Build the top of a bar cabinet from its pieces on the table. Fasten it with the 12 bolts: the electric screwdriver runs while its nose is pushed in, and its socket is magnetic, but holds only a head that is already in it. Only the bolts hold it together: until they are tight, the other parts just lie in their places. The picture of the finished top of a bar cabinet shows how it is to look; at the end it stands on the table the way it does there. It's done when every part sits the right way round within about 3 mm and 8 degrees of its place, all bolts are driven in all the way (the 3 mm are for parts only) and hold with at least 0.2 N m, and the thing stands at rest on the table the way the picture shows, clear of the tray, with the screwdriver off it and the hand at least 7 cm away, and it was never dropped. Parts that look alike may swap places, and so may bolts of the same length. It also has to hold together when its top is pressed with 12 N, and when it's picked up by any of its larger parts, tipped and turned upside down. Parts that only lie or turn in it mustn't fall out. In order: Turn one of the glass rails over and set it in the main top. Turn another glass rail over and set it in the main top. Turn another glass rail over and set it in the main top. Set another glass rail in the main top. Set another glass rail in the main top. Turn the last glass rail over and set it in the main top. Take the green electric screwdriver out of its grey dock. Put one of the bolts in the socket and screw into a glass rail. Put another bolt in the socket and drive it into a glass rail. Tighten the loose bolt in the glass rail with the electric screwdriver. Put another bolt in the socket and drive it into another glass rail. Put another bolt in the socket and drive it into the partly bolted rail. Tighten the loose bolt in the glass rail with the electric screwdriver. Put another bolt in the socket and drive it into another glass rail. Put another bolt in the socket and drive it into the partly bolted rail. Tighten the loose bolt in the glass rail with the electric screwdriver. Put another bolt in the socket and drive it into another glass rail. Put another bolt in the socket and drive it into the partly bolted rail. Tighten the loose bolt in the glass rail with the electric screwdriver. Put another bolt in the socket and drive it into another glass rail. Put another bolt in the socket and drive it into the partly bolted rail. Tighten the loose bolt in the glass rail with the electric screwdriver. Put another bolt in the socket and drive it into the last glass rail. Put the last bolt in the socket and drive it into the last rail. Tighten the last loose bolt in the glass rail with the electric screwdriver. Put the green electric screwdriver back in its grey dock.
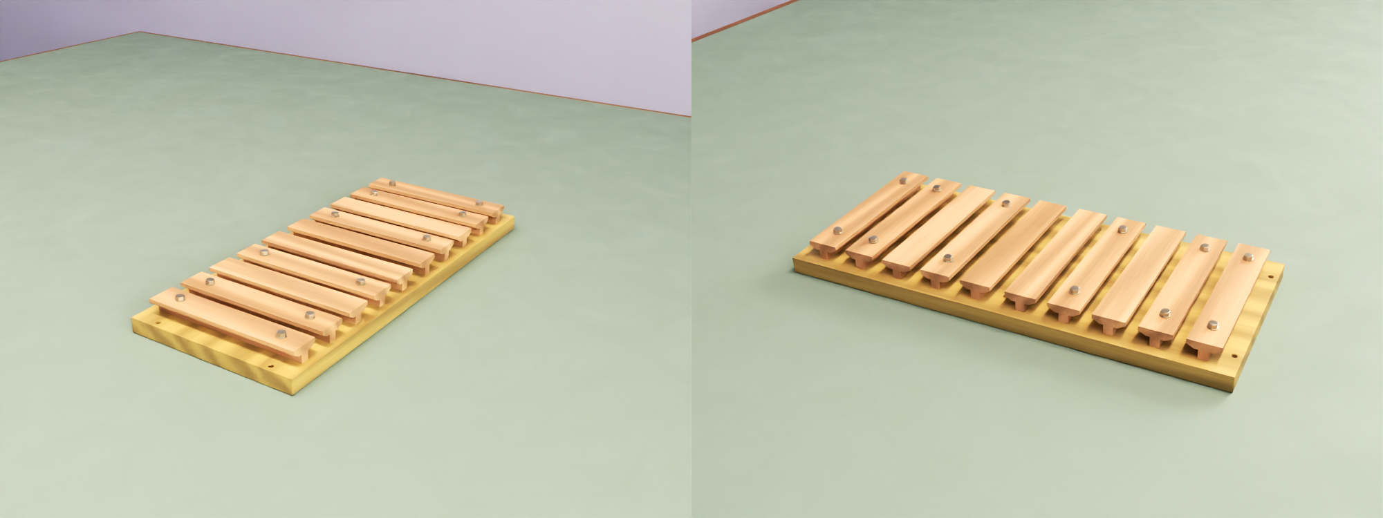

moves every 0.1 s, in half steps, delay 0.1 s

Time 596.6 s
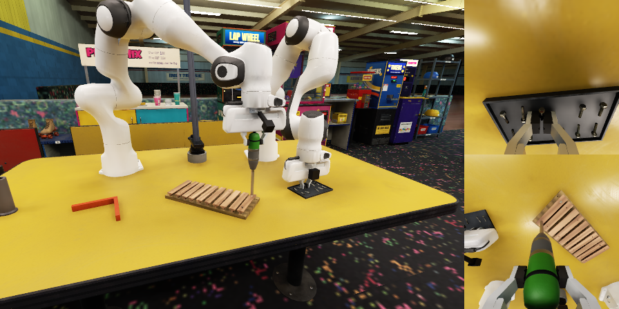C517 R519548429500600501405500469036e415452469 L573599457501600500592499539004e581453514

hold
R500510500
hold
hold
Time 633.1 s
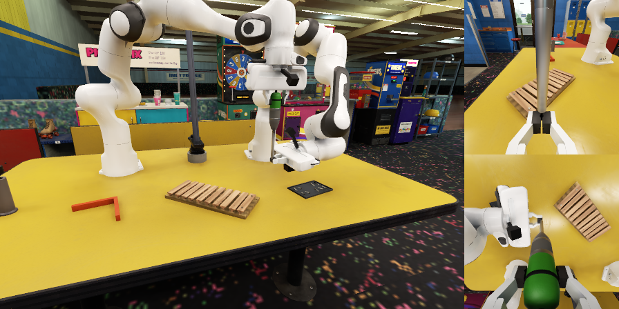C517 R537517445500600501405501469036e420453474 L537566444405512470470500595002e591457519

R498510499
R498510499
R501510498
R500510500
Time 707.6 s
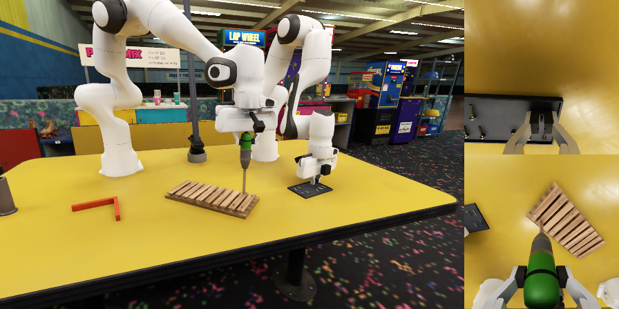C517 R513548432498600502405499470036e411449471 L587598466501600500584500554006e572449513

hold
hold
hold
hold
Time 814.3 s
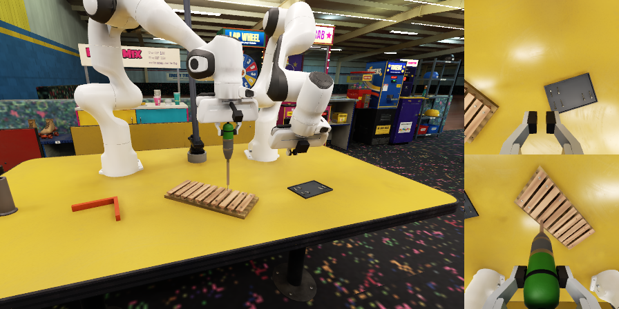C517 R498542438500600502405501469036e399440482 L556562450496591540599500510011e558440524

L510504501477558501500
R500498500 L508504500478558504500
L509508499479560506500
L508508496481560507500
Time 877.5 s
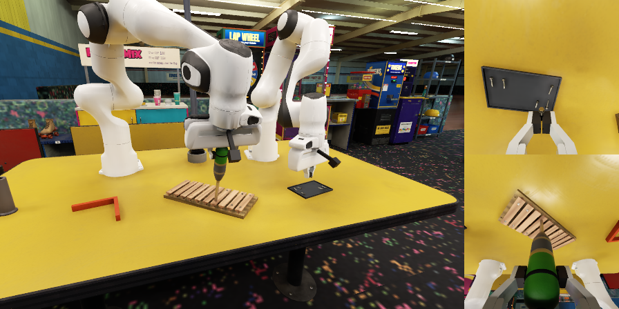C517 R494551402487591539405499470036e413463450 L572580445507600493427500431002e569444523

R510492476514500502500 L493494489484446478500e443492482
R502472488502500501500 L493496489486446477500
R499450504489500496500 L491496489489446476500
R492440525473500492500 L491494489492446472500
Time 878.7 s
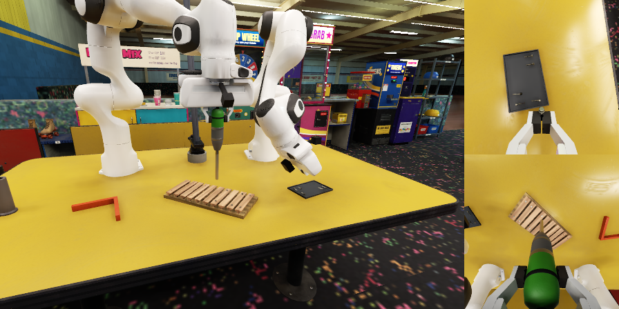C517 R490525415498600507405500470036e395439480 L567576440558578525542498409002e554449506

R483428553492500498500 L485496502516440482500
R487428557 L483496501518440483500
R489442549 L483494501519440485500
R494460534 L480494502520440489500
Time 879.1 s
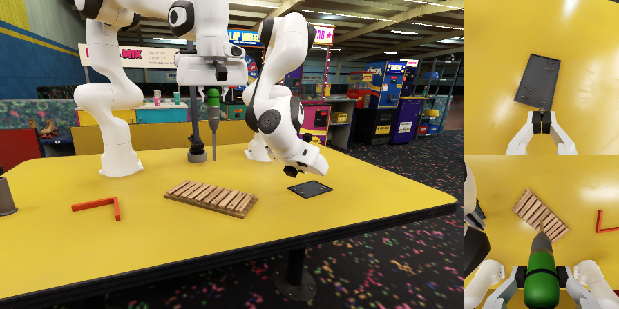C517 R487511426500600502405501470036e388436492 L563574440549566557577498436002e554459494

R497478518 L480494504521440492500
R498492508 L479496508521440494500
R499496502 L479496508522438496500
L481496507521438500500
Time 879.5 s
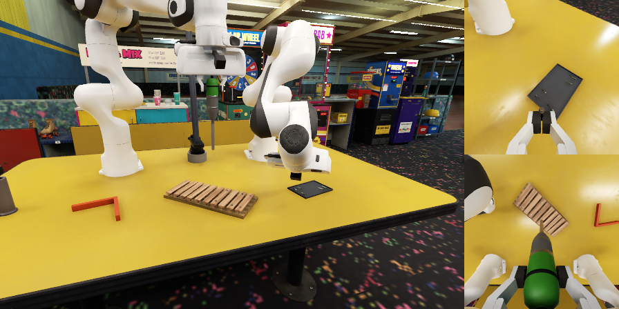C517 R486507430500600502405500470036e387436494 L559573441523554581597498474002e557468487

L482496505520436502500
L480494504518436503500
L480494504517436505500
L478494504516436509500
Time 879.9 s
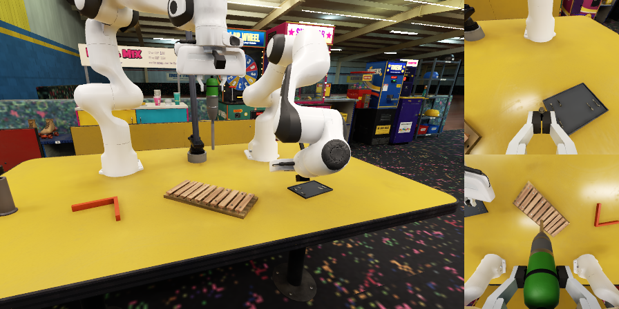C517 R486507430500600502405500470036e387436494 L555572442484543589598498519002e563474484

L480494504514436510500
L480492504512436510500
L482490503512434510500
L482492505509434511500
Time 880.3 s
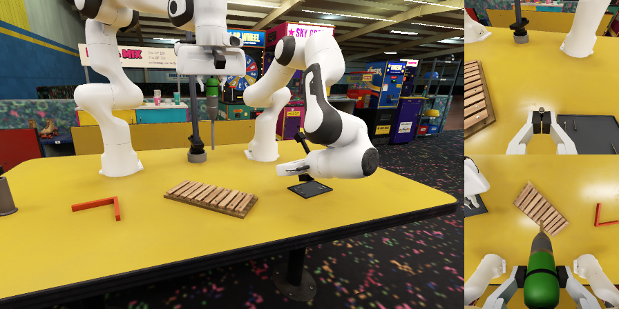C517 R486507430500600502405500470036e387436494 L551570443448534579583499555002e569473486

L484494505507434513500
L484492505503434511500
L486492506503432509500
L484492505501434509500
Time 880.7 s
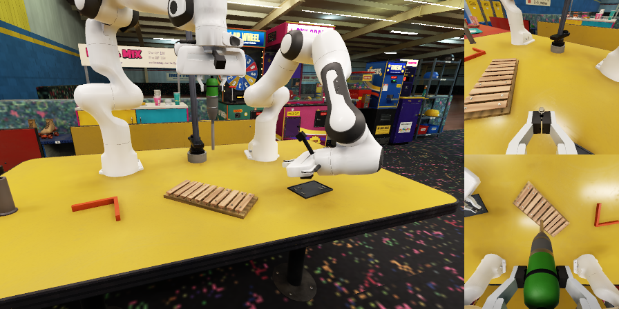C517 R486507430500600502405500470036e387436494 L547569444416524549550499587002e574467494

L485494508501434511500
L485494508499434510500
L483494507499436510500
L474494502499440510500
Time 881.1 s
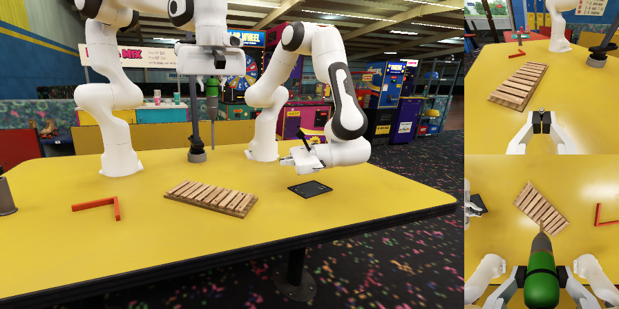C517 R486507430500600502405500470036e387436494 L544568445402517505505500600002e575458503

L469496499498450508500
L466498496499470504500
L471500493
L483500495
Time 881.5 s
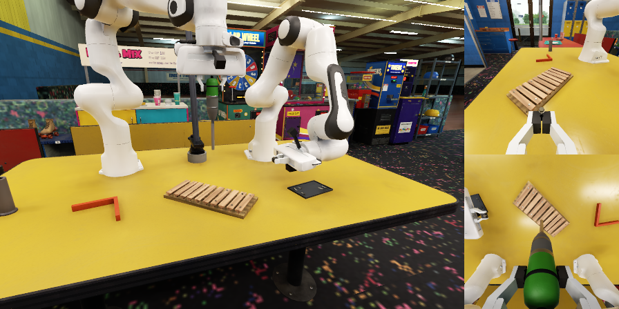C517 R486507430499600502405500470036e387436494 L537567445405511471470500596002e572452509

hold
L500500500
hold
hold
hold
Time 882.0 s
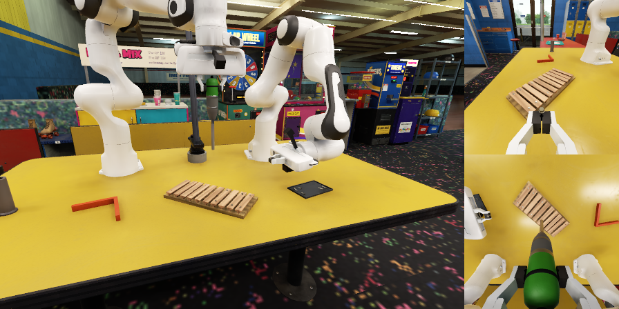C517 R486507430500600502405500470036e387436494 L535567445405511471470500596002e572452508

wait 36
R504498501
R513498504
R531498508
R556496515
R575496523
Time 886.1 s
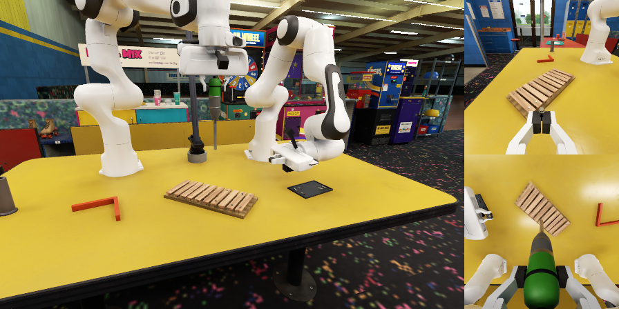C517 R490507431499600502405500470036e390436490 L536567445405511471470500596002e572452509

R585496529
R589498530
R591500532
R591502532
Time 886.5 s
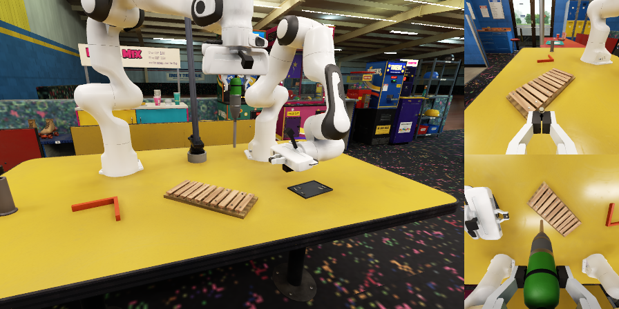C517 R508506437499600502405500470036e401441482 L535567445405511471470500596002e572452508

R594504529
R595506525
R588508521
R574512519
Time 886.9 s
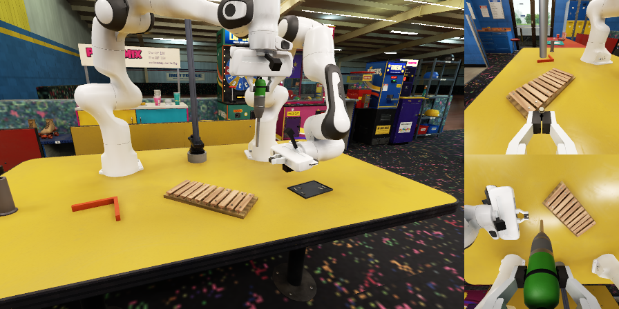C517 R526507442499600502405500470036e411447475 L535567445405511471470500596002e572452508

R545518512
R518520503
hold
L500500500
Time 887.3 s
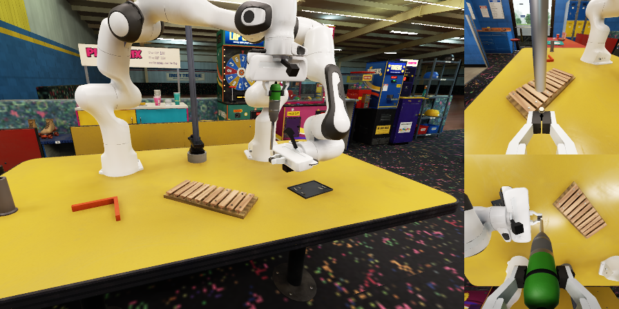C517 R536511444499600502405500470036e420454472 L535567445405511471470500596002e572452508

hold
R500498500
hold
L500500500500500500505
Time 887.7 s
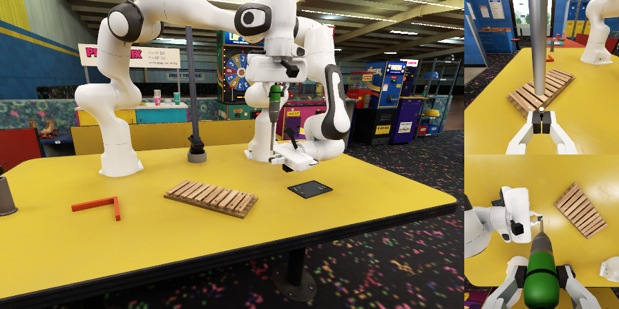C517 R536511444500600502405500470036e420453472 L535567445405511471470500596002e572452508

hold
hold
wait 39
R500500500
R499508502
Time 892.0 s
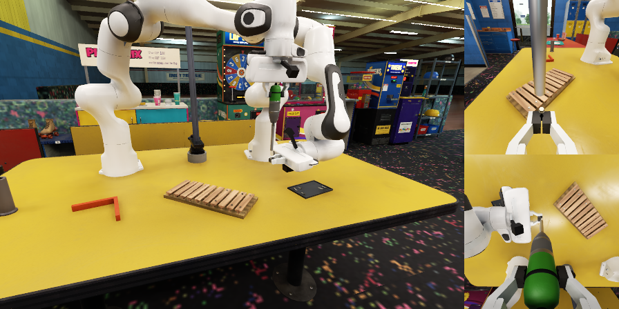C517 R536511444500600502405500470036e420453472 L535567445405511471470500596002e572452508

R499516502
R499524502
R497526501
R500520500
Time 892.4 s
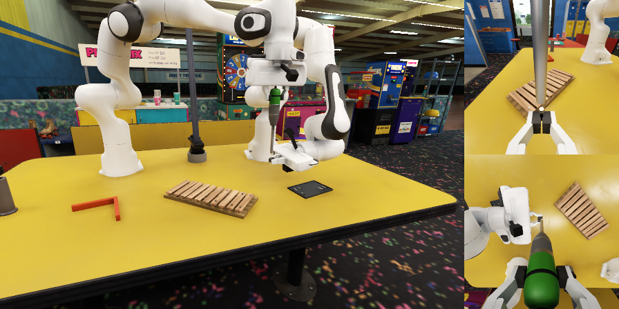C517 R536515445500600502405500470036e420453472 L536567445405511471470500596002e572452508

R502510501
hold
hold
hold
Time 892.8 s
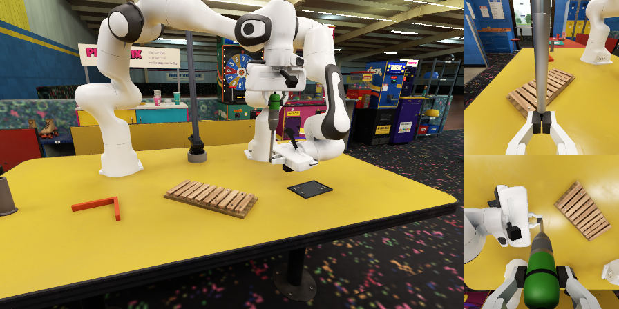C517 R536518445499600502405500470036e420454472 L536567445405511471471500596002e572452508

R500496500501500498500
R500496500
hold
hold
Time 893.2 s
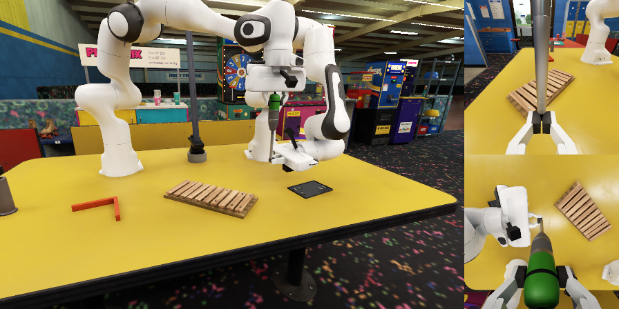C517 R536518445499600502405500470036e420454472 L535567445405511471470500596002e572452508

hold
hold
hold
hold
hold
hold
L498500499
hold
hold
L500500500
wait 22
L500502500500500500514
L500502500500500500509
hold
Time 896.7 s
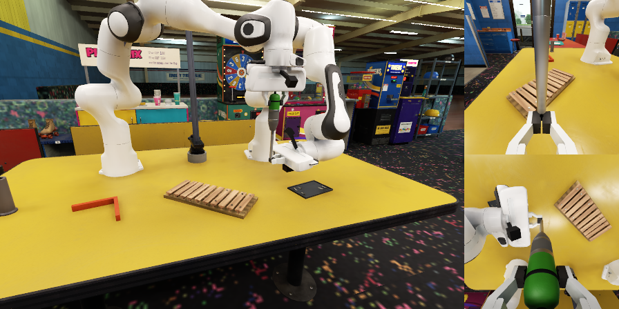C517 R536518445500600502405500470036e420454472 L536567445405511471470500596009e572452508

hold
L504500501
R500496500 L518500503
R500492500 L537500509501502498500
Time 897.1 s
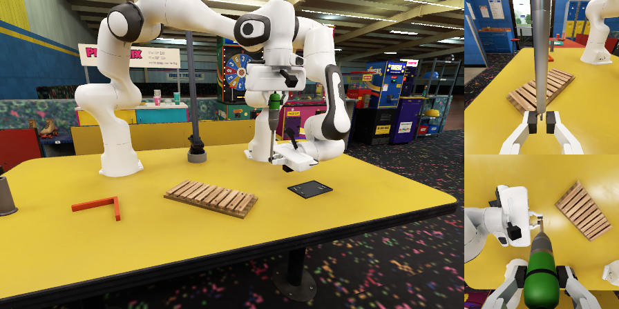C517 R536518445500600502405501470036e420453472 L536567445405511471471500596011e572452508

R500490500 L553500518502514494500
R498490499 L556500523502528488500
R498486499 L538498518501542482500
R492482498 L515496511503552478500
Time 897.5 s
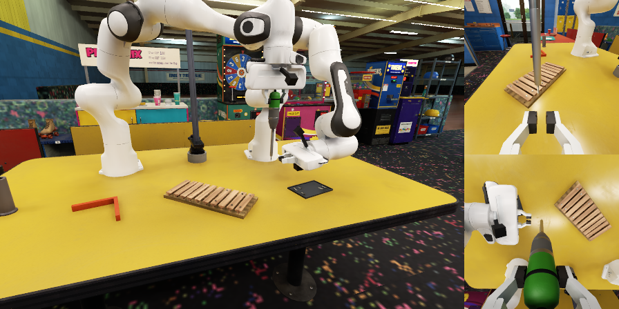C517 R536516445500600502405501470036e419453472 L547567449403519488488500599011e574453509

R472488496 L503494505501558477500
R449500490 L503494505497560476500
R431512485 L505494506495560475500
R424520483 L502494507493560477500
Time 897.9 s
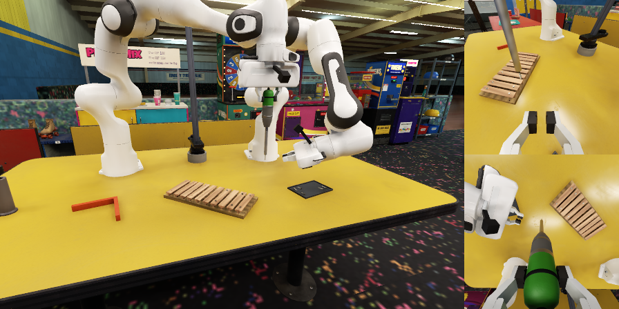C517 R529515443500600502405501470036e415449474 L548566450409534523524500597011e572453507

R419522483 L502496507490560478500
R419520485 L503496505488560479500
R421520486 L505494504486558479500
R422524482 L507492504483558480500
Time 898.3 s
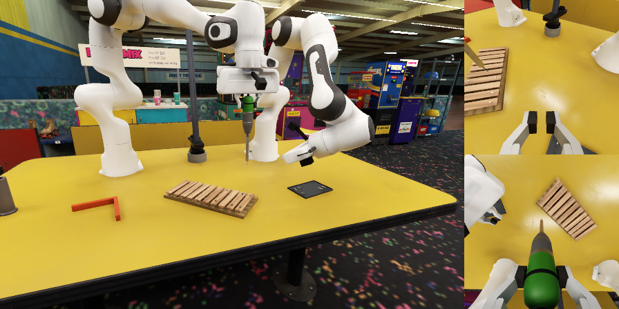C517 R512520440501600502405501470036e403442480 L549565452432550554562500578011e567453504

R419524479 L507492504480558483500
R417526478 L507496504479560485500
R418526481 L508496502479560487500
R418528481 L508496502478558489500
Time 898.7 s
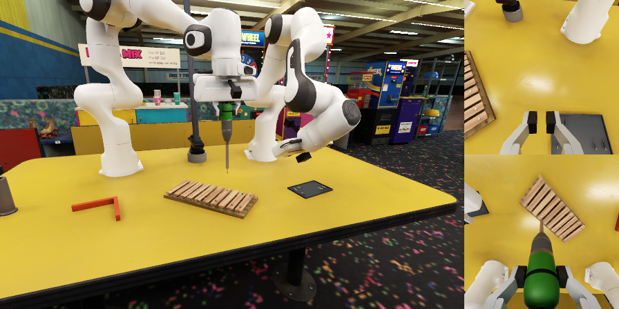C517 R493527435501600502405501470036e392437488 L552564453469566568591500541011e559450506

R417526483 L506492502477558493500
R419526483 L506494500476560495500
R422524482 L506496500476560497500
R429526480 L506498500475558499500
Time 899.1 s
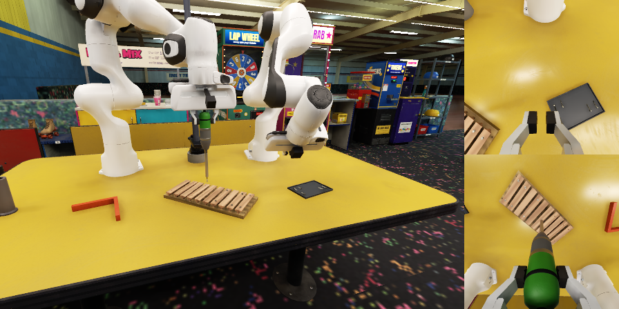C517 R477533432501600502405501470036e387436493 L553563453497577564600500505011e554446510

R448530484 L506498500477558501500
R469534492 L504498499477558506500
R487530496 L504498499479558508500
R494522498 L504498499479558508500
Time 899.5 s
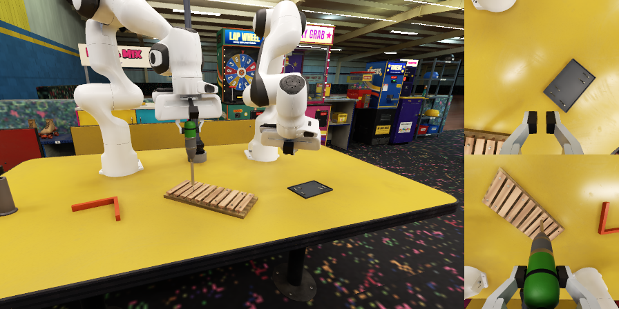C517 R468539429500600502405501470036e384435496 L555562453519586547593500463011e550442519

R500510500 L504500499480558511500
R500502500 L504500499481558513500
L506502502485558514500
L506504502487558515500
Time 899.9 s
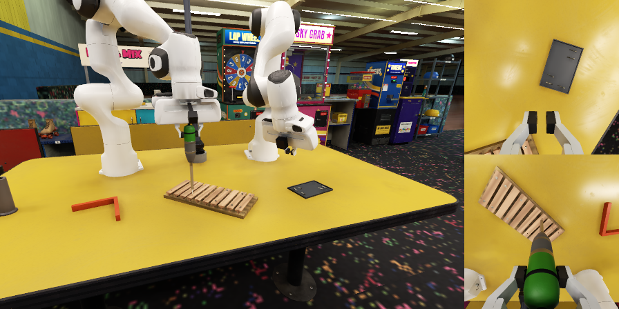C517 R467542429500600502405501470036e385435494 L556562452527594522564500423011e546437532

L506504500488558517500
L506506500490556518500
L504506501492556519500
L504506501494558519500
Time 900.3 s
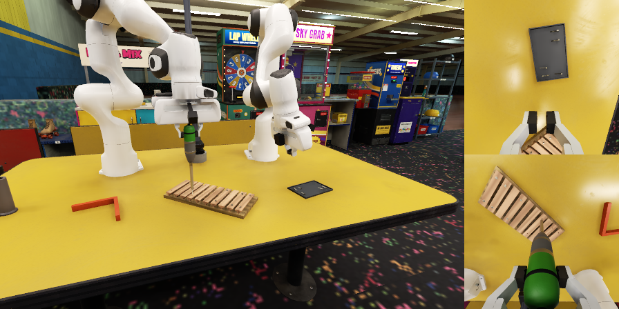C517 R467542429500600502405501470036e385435494 L557564452521598506526500403011e545436537

L504506501497558518500
L506508502498558518500
L506512502501558517500
L506516502502558513500
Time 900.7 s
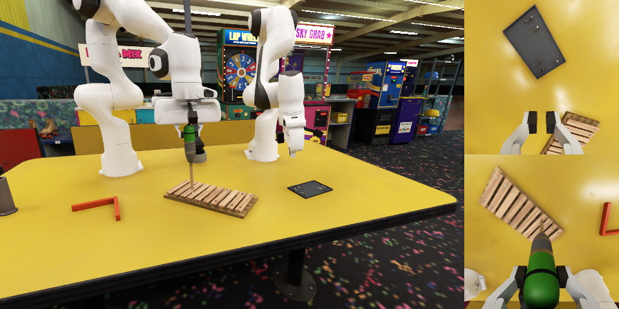C517 R467542429500600502405501470036e385435494 L558565453509600498488499401011e546436539

L506522506505558512500
L510526507503560509500
L513534506503560505500
L515540505503560503500
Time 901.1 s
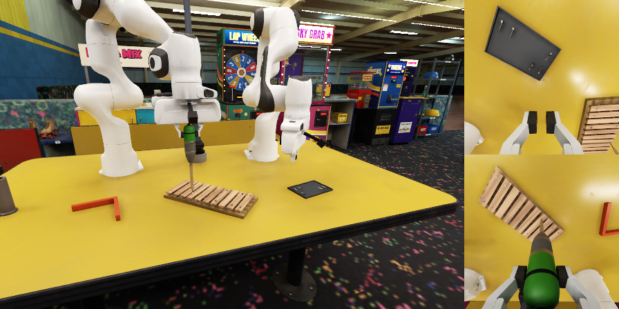C517 R467542429500600502405501470036e385435494 L560571454500600499441499419011e548437533

L513546506502560501500
L513550506500558500500
L516558509500550500500
L522558509500538500500
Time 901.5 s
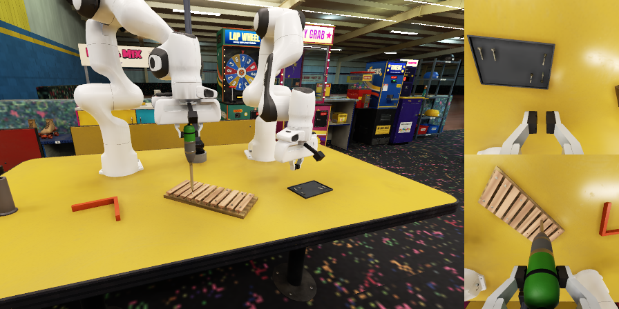C517 R467542429500600502405501470036e385435494 L563582455499600500413499451011e552440523

L522548511500520500500
L516532509
L509514505
L502504501500500500500
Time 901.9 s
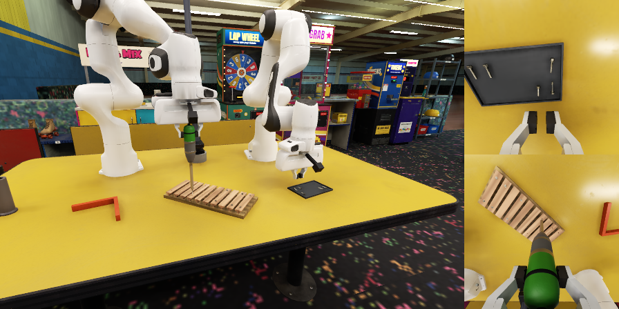C517 R467542429500600502405501470036e385435494 L566589457499600500409499459011e555443516

hold
L500500500
hold
hold
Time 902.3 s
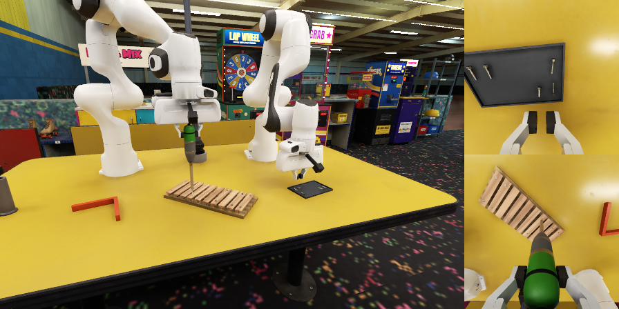C517 R467542429500600502405501470036e385435494 L566589457499600500409499459011e556444516

hold
hold
hold
hold
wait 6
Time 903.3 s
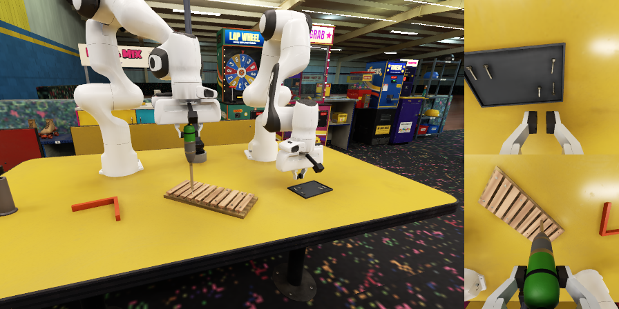C517 R467542429500600502405501470036e385435494 L566589457499600500409499459011e556444516

hold
hold
hold
hold
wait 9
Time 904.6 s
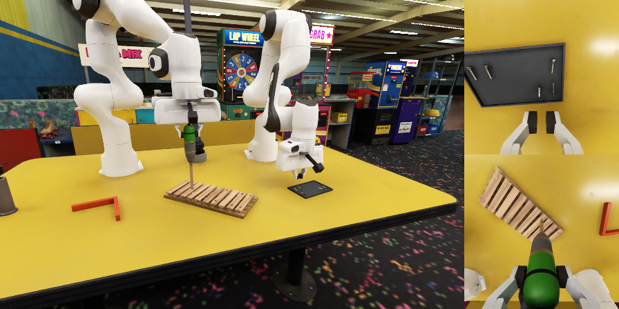C517 R467542429500600502405501470036e385435494 L566589457499600500409499459011e556444516

hold
hold
hold
hold
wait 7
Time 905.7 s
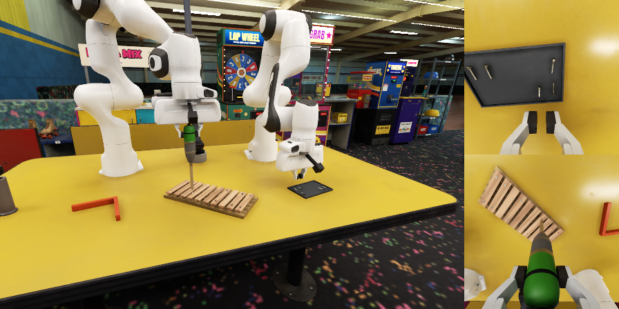C517 R467542429500600502405501470036e385435494 L566589457499600500409499459011e556444516

hold
hold
hold
hold
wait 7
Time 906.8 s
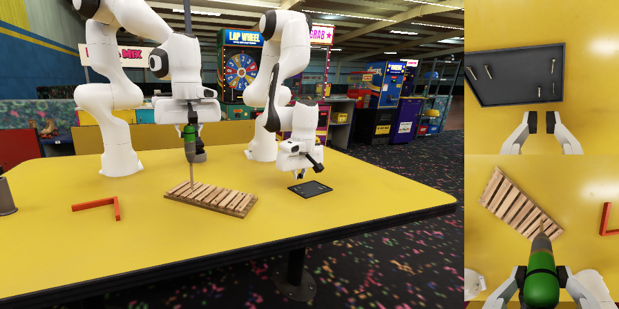C517 R467542429500600502405501470036e385435494 L566589457499600500409499459011e556444516

R498504499
R498510499
R498510499
hold
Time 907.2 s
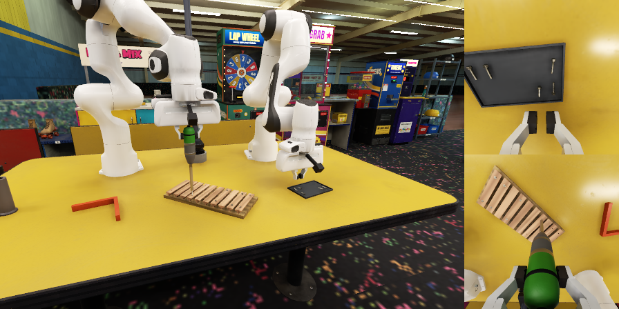C517 R467543429500600502405501470036e385435494 L566589457499600500409499459011e556444516

hold
hold
hold
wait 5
R501502498
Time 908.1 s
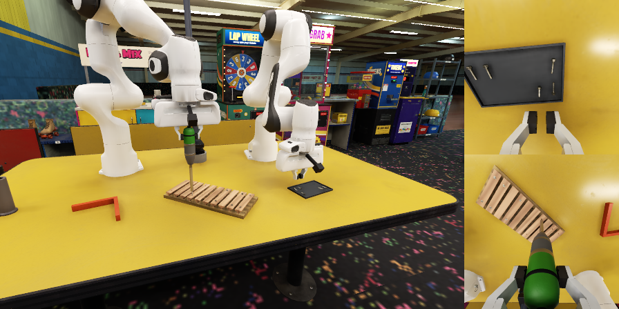C517 R467544429500600502405501470036e386435493 L566589457499600500409499459011e556444516

R503506497
R504510499
R504508499
R502506501
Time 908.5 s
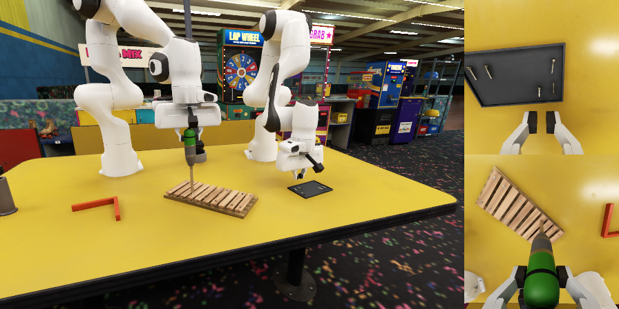C517 R468545429500600502405501470036e386436492 L566589457499600500409499459011e556444516

R500502500
R497500501
R499500502
hold
